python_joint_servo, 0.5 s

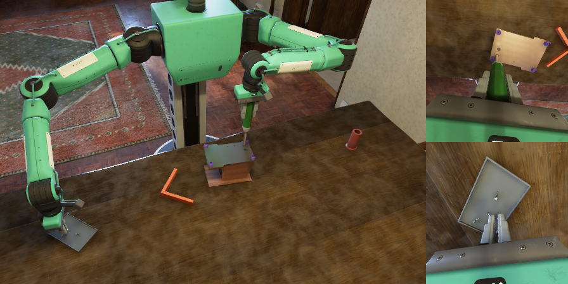R joints 65 73 -81 72 -92 73 97, 551 -660 44, 0 0 -100, 99 -15 0, 6. L joints 94 28 -81 115 99 -98 -97, 467 51 290, -2 0 -100, -9 -100 1, 29. Torso joints 612. Camera 1303 -425 1096, -65 27 -71, 36 93 2
right.servo_j([1.143, 1.279, -1.420, 1.250, -1.602, 1.282, 1.689])
right.gripper.move(0.006)
left.servo_j([1.646, 0.482, -1.411, 2.002, 1.723, -1.712, -1.695])
left.gripper.move(0.029)
torso.move(0.612)

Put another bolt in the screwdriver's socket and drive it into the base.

right.servo_j([1.145, 1.280, -1.428, 1.251, -1.600, 1.276, 1.690])
right.gripper.move(0.008)
left.servo_j([1.508, 0.453, -1.260, 2.005, 1.647, -1.846, -1.677])
left.gripper.move(0.001)
torso.move(0.614)
